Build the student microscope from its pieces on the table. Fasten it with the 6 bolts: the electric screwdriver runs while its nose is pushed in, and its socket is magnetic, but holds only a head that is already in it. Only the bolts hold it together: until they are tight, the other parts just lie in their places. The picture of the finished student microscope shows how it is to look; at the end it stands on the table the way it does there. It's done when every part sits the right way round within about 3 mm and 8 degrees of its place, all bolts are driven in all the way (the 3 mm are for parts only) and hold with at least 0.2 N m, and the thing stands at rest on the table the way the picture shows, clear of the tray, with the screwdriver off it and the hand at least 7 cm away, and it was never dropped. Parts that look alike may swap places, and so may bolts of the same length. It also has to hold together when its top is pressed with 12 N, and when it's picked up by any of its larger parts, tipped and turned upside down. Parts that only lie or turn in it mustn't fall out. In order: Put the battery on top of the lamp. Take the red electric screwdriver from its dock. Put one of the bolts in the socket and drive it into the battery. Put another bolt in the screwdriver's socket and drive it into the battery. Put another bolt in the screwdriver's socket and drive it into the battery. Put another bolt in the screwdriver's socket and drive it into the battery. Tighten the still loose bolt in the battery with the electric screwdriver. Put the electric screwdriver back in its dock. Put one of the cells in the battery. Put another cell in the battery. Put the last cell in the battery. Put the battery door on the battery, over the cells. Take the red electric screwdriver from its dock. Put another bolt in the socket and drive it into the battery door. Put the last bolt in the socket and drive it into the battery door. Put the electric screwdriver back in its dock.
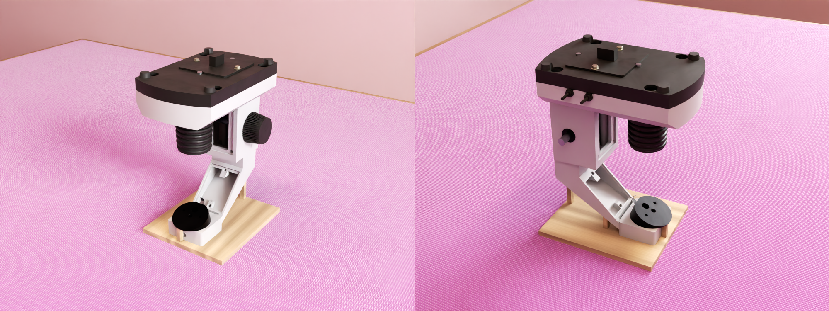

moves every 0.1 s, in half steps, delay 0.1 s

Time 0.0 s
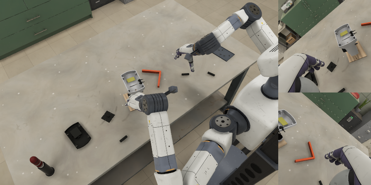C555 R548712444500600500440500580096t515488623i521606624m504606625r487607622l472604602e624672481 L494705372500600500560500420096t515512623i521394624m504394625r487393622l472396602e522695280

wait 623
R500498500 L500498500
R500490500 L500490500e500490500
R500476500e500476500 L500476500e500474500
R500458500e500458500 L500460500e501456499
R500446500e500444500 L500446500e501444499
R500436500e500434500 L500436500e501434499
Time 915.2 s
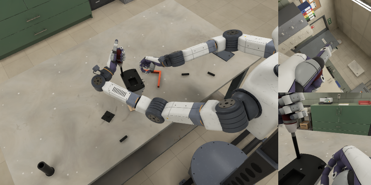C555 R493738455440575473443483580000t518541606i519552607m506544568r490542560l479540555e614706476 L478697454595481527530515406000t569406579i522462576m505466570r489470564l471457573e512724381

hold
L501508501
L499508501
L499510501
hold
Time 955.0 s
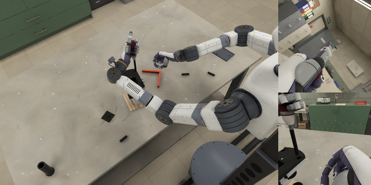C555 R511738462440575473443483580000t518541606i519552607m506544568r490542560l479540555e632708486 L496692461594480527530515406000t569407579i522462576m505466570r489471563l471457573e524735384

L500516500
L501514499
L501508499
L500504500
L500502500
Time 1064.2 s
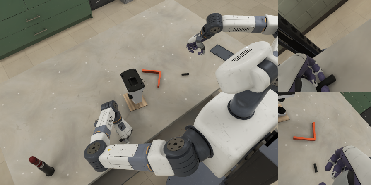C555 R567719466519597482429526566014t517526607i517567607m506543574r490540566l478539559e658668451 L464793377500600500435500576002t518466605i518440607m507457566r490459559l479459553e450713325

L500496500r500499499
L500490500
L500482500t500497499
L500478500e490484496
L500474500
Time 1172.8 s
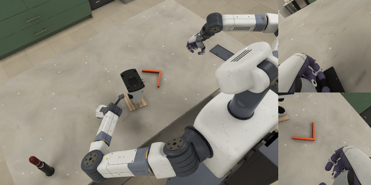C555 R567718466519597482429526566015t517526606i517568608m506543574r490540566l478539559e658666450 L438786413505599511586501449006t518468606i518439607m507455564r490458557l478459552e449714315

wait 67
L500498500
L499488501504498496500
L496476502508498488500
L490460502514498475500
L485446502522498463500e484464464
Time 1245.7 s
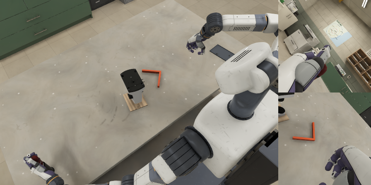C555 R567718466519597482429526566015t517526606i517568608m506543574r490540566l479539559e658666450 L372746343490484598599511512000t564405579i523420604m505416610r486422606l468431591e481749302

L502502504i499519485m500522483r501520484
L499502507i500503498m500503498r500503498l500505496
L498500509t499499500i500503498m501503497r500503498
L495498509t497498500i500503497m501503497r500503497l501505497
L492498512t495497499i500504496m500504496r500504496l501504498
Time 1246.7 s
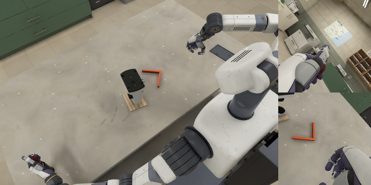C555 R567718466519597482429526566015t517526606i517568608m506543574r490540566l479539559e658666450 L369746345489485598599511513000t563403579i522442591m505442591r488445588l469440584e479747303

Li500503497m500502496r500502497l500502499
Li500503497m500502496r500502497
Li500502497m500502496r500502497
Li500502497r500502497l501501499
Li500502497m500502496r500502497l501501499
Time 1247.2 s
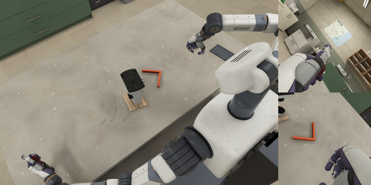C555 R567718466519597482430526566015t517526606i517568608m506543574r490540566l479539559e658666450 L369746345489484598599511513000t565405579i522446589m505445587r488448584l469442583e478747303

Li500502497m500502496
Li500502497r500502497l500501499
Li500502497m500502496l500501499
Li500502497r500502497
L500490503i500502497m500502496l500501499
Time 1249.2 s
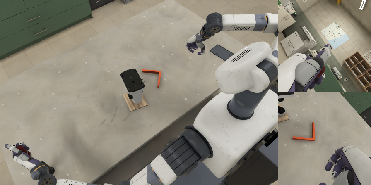C555 R567718466519597482430526566015t517526606i517568608m506543574r490540566l479539559e658665450 L367715346489483598599510512000t567405579i522454583m505453582r488456579l471446579e476743293

Li500502496r500501496
Lm500501495
Ll500501499
Lm500501495r500501496
hold
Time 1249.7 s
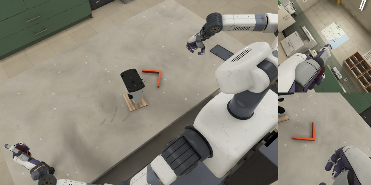C555 R567718466519597482430526566015t517526606i517568608m506543574r490540566l479539559e658665450 L367715346489483598599510512000t567405579i522455582m505455581r488457578l470447578e476743293

Ll500501499
Lm500501495r500501496
hold
Li500501496l500501499
hold
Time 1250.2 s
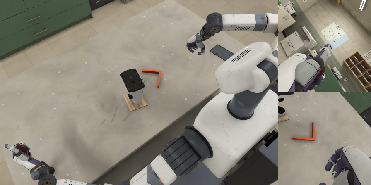C555 R567718466519597482430526566015t517526606i517568608m506543574r490540566l479539559e658665450 L367715346489483598599510512000t567405579i522455582m505456580r489458577l470448578e476743293

Li500501496m500501495r500501496
L500498500497500500500l500501499
Li500501496
hold
Li500501496m500501495
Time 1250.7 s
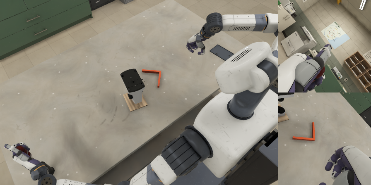C555 R567718466519597482429526566015t517526606i517568608m506543574r490540566l479539559e658665450 L367715346489484598599511512000t567406579i522456581m505456580r489459576l470449577e476743292

Ll501501499
Li500501496r500501496
hold
Li500501496m500500495
Ll500501498
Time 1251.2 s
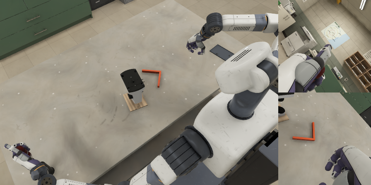C555 R567718466519597482429526566015t517526606i517568608m506543574r490540566l479539559e658665450 L367715346489484598599511512000t567406579i522456581m505457579r489460576l471450577e476743292

Li500501496r500500496
hold
Lm500500495
Li500501496
hold
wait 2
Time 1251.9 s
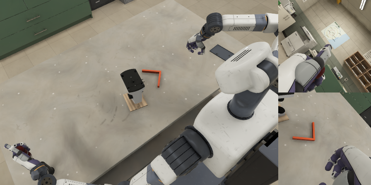C555 R567718466519597482429526566015t517526606i517568608m506543574r490540566l479539559e658665450 L367715346489484598599511512000t567406579i522457581m505458579r489460576l471450576e476743292

Lm500500495
hold
hold
hold
Li500501496r500500496
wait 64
R501500501500504500500 L504496501500502500500
R501502501503514500500 L513486509500508500500
R507504504506526497500 L526474518499516501500
R515512511508540497500 L546462536499524501500
R526520518511552497500t500501500i500499500 L566456549499530501500
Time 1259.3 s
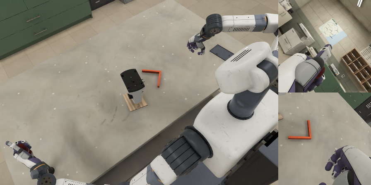C555 R568719467518597482441525577015t517526606i517568608m506543574r490540566l479539559e658665451 L372711349498484599599511504000t567406579i522457580m505458579r489460575l471450576e476742291

R538530529513560498500t501504499i501497499m500500499r500500498l500500499 L582456558499530501500
R552540538513564498500t501506498i501494498m500500497r500500497l501500497 L588458561499528501500
R563552549513566498500t501509497i501491497r500500497 L591464563500526500500e517506478
R571560556514564496500i501494498m500500497r500500497l501501497 L588466563500524500500
R575566560515562498500t501506499i501495499m500500497r500500497l500500498e519518490 L590470565499522501500
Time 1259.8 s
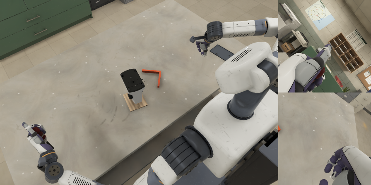C555 R580730477511598485488516598002t518534604i519560605m506543571r490540563l479539556e661670449 L393702364520484597598511481000t567406579i522457580m505458579r489460575l471450576e479744286

R579566558514560499500t499496503i499504503m500500499r500500499l500500499 L590470565499520501500m500500495r500500496
R581566560513558501500t499494503m500501504r500501503l500499504 L591472566499518501500e509504490
R582564558511556499500t499495502i499504502m500501504r500501504 L590476568500518500500
R581562560511554499500l500500503e508516494 L591476566499518501500
R581562560511554499500i500499500m500500502r500500502 L591478566499518501500i500501496l500501499
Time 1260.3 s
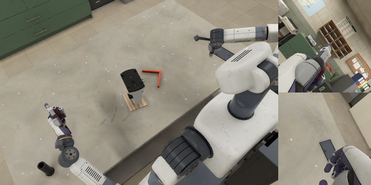C555 R599745491505599491535507593008t517531606i518563608m507544573r490541565l479539559e665674447 L415696379535484592594511467000t567406579i522457580m505458579r489460575l471450576e481745284

R581566560511554499500t501503499i501497499m500499500r500499500l500500499 L593480567499518501500r500500496e496496496
R581568560510554501500t501506498i501494498m500500497r500500497l500500498 L591482569500516500500m500500495
R578566562510554501500t501509496i502491496m500500497r500500497l500500497 L594480569500516500500l500501498
R580564564510554501500t501507497m500500497r500500497l501500497e478512515 L594480566500516500500
R580564561513556501500t501506498i501495498m500500497r500500497 L595482564499518501500m500500495r500500496
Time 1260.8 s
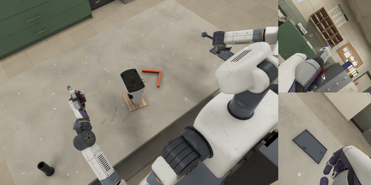C555 R618761506502600497572500569000t518539603i520555604m507544570r490540563l479539556e663678448 L438691395547484587588511454000t567406579i522457580m505458578r489461575l471451576e480744285

R582566561513558501500t500501501i500499501m500500497l501501498 L594482563499518501500i500501496
R579568555511562502500t499495503i499505504m500500505r500501503l500500502 L594486566497516500500
R574566553509564502500t499494503 L593486567499516501500m500500495
R566562549510564501500i499504502l500499503e441534527 L593488567499516501500
R558554544510564501500r500500502l500500502 L591488566500516500500e502520569
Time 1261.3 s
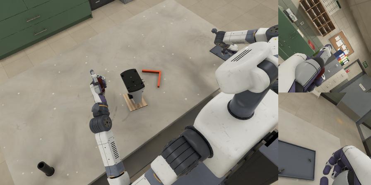C555 R637777519501600505597498525000t518536606i519558608m507543574r490541564l479539558e653685454 L461688411559484579581511442000t567406579i522457580m505459578r489461575l471451576e477744294

R547544537510562501500 L593488567499516499500r500500496
R535536526509554502500r500499501l500500501 L591486569500516500500i500501496m500500495
R525534517506538503500l500500501 L593490567499516501500
R515526511504522501500 L594490569499518501500
R506516505 L597492569499518501500
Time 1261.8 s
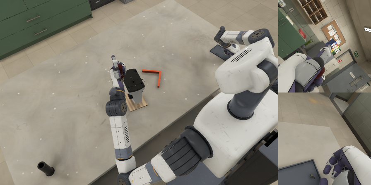C555 R645786526503599510599499486001t518535606i519559608m507543574r490540566l479539559e639694458 L484685427569484571572511432000t567406579i522458580m505459578r489461574l471451576e480749313

L596496570499518501500m500500495
L596498570499518501500
L596500570499520501500
L597502569500520500500
L597502569500522500500e505482566
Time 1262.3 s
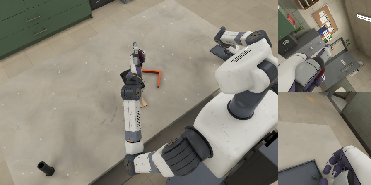C555 R645787526503599510599499485001t518535606i519559608m507543574r490540566l479539560e638695458 L508685443580484558560511421000t567406579i522458580m505459578r489461574l471452576e487749332

L597502569500524500500i500501496e479466562
L590502568499528501500m500500495e454446560
L581506565497530500500
L570506557497532500500r500500496
L547506540500530500500
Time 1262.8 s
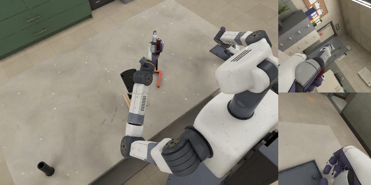C555 R645787526503599510599498485001t518535606i519559608m507543574r490540566l479539560e638695458 L530686458591484538540510409000t567406579i522458580m505459577r489461574l471452576e481739348

L524502521500524500500e492472533
L506500508500514500500
Lm500500494
hold
hold
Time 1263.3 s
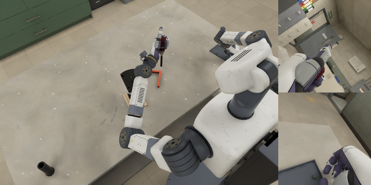C555 R645787526503599510599499485001t518535606i519559608m507543574r490540566l479539560e638695458 L533687461595483528530510405000t567406579i522458580m505460577r489462574l471452576e481735352

L500498500500500503500l500501498
Li500501496
hold
Lr500500496
hold
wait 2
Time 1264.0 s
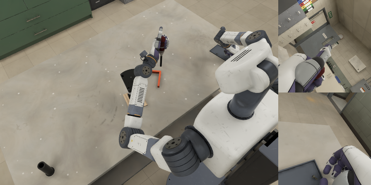C555 R645787526503599510599499485001t518535606i519559608m507543574r490540566l479539560e638695458 L533687461595484528530511405000t567406579i522458579m505460577r489462573l471452576e480735352

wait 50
R502508507499502499500
R501518514499504499500
R498524514
R498522509
R497516503
R500512500
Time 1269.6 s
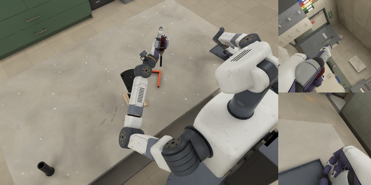C555 R645791528504599509599498483001t518535606i519559608m507543574r490540566l479539560e631702457 L533687461595484528530511405000t567406579i522458579m505460577r489462573l471452576e480735352

R496506502
R493506502
R489506503i500501501
R490504502
R489504501i499501501
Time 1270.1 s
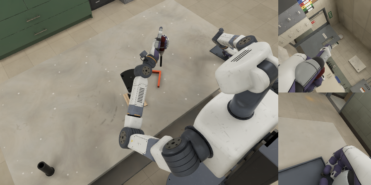C555 R644792529504599510599498483001t518535606i519559607m507543574r490540566l479539560e629703457 L533687461595484528530511405000t567406579i522458579m505460577r489462573l471452576e480735352

R489502501
R489504501
R489504501
R487504502
R486504501
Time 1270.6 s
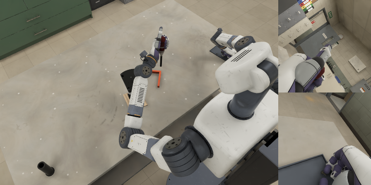C555 R642792529504599510599497483002t518535606i518560608m507544574r490540566l479539560e627704457 L533686461595484528530511405000t567406579i522458579m505460577r489462573l471452576e480735352

R492500500i500499500
R499494499
hold
hold
hold
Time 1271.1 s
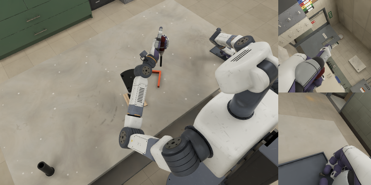C555 R641792529504599510599498483002t518535606i518559608m507544574r490540566l479539560e627703458 L533687461595484528530511405000t567406579i522458579m505460577r489462573l471452576e480735352

hold
hold
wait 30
R500500500500498500500
R501500501500488500500
R503498503500478500500
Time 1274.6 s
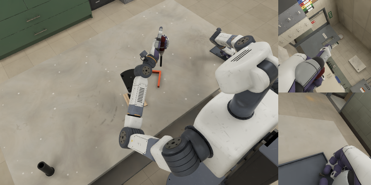C555 R640792529504599510599498484002t518535606i518559608m507544574r490540566l479539560e628702458 L533687461595484528530511405000t567406579i522458579m505460577r489462573l471452576e480735352

R507498504500468500500
R507498504500468500500
R506500503500474500500
R500502503501482501500
R499506501
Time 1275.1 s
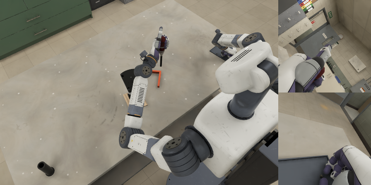C555 R641792530502599510600498507002t518535606i518559608m507544574r490540566l479539560e637698457 L533686461595484528530511405000t567406579i522458579m505460577r489462573l471452576e480735352

R500508500
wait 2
Rt499502500i500498500
Rt500501499i500498499m500500499
Rt500503498i501496498m500500497r500500497l500500498
R500502500t501504498i501496498
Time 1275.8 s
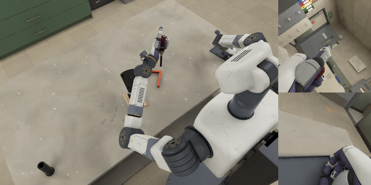C555 R642793530501599511600498509000t518536605i519557607m507544573r490540565l479539559e637698457 L533687461595484528530511405000t567406579i522458579m505460577r489462573l471452576e480735352

Rm500500497r500500497l501500497
Rt500502500m500500497r500500497l501501497
R500500500t500501500i500498500m500500497r500500497
Rt500501500m500500497r500500497l500500498
Rt500502500i500498500m500500497r500500497l500500498
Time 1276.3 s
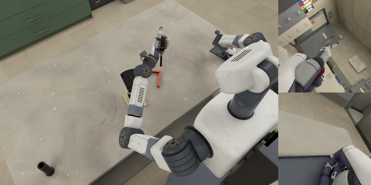C555 R642793530501599511600498509000t518539604i519554606m507544568r490540561l479540555e637698457 L533687461595484528530511405000t567406579i522458579m505460577r489462573l471452576e480735352

Rm500500497l500500498
Rt500503499i500498499m500500497r500501497l500500498
R500502500i500497499m500500497l500501498
Rm500501498
R500498500m500501498r499501499
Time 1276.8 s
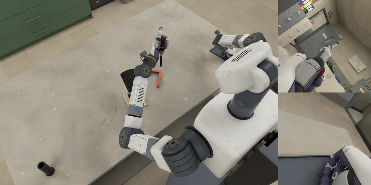C555 R641793530501599511600498509000t518540605i519553606m507544564r490541557l479540552e636698457 L533686461595484528530511405000t567406579i522458579m505460577r489462573l471452576e480735352

R500496500l500501499
R500492500r499501499
R500490500t500503499r500502499
hold
hold
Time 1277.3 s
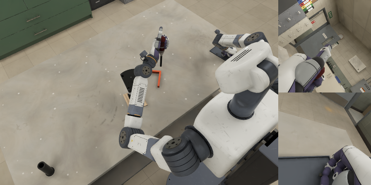C555 R641791530501599511600498509000t518540605i519553607m507545563r490543556l478541551e637697457 L533687461595484528530511405000t567406579i522458579m505460577r489462573l471452576e480735352

Rt501504499
hold
Ri501496498
hold
hold
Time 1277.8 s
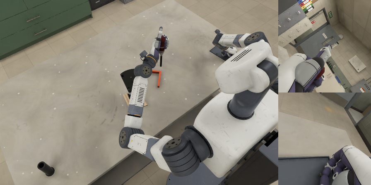C555 R641791530501599511600498509000t518540606i519553607m507545563r490543556l478541551e637697457 L533687461595484528530511405000t567406579i522458579m505460577r489462573l471452575e480735352

Rt500504498
hold
hold
R500496500t500503498i500497498
R501488499i500497499m500500501r500500501l500500501
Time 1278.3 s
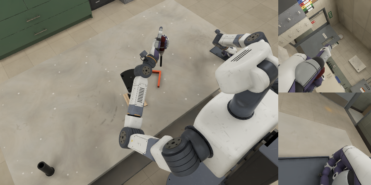C555 R641791530501599511600498509000t518540606i519553607m507545563r490543556l478541551e638697457 L533687461595484528530511405000t567406579i522458579m505460577r489462573l471452576e480735352

R501480499t500502498m500500502r500499502
R501472499t500502499i500498499l500499502
R499474499m500500502r500499502
R497484500499500501500m500500502
Rl501500501
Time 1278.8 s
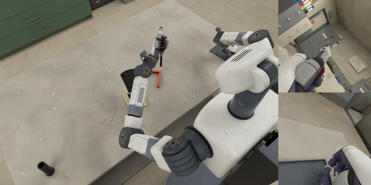C555 R641786530501599510600498509000t518540606i519553607m507545565r490542558l478541553e641694457 L533686461595484528530511405000t567406579i522458579m505460577r489462573l471452575e480735352

Rm500499502r500500501l501500501
R500502500
Rl500500501
Rt500502499r500500501
hold
Rm499500501
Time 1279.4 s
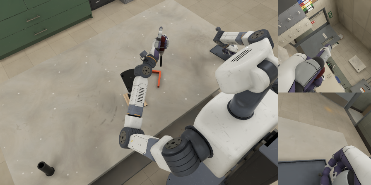C555 R641786530500599510600499509000t518540606i519553607m507543567r490542560l478541554e641694457 L533687461595484528530511405000t567406579i522458579m505460577r489462573l471452575e480735352

hold
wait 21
Rt501502499
hold
Ri500499500
hold
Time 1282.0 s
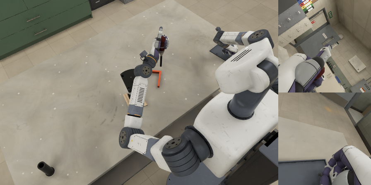C555 R641786530500599510600499509000t518540606i519553607m506543568r490542560l478541554e641694457 L533687461595484528530511405000t567406579i522458579m505460577r489462573l471452575e480735352

hold
Ri500498499
hold
Rt500502499
hold
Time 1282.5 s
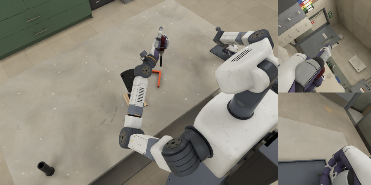C555 R641786530500599510600499509000t518540606i519553608m506543568r490542560l478541554e641694457 L533687461595484528530511405000t567406579i522458579m505460577r489462573l471452575e480735352

hold
hold
hold
hold
hold
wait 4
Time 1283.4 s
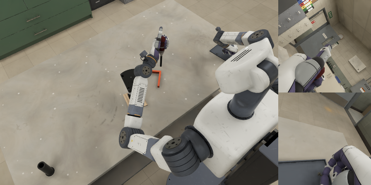C555 R641786530500599510600499509000t518541606i519553608m506543568r490542560l478541554e641694457 L533687461595484528530511405000t567406579i522458579m505460577r489462573l471452576e480735352

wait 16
Ri501497498
hold
hold
hold
Ri500499500r500499500
hold
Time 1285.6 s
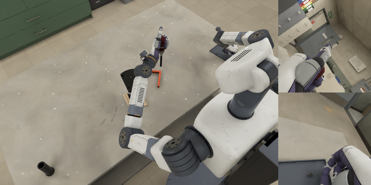C555 R641786530500599510600499509000t518541606i520552607m506543568r490542560l478541554e641694457 L533687461595484528530511405000t567406579i522458579m505460577r489462573l471452575e480735352

R500506500
R500500500
hold
hold
hold
